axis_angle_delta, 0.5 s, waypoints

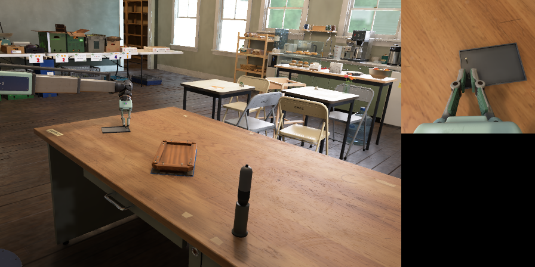R 843 54 30, -31 -52 -79, -86 52 0, 11. Base. Camera -148 -1502 578, 68 66 -31, 71 -70 6

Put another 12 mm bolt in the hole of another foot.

position: -0.9 0.2 -0.8; rotation: -0.01 0.01 1.00 26.6
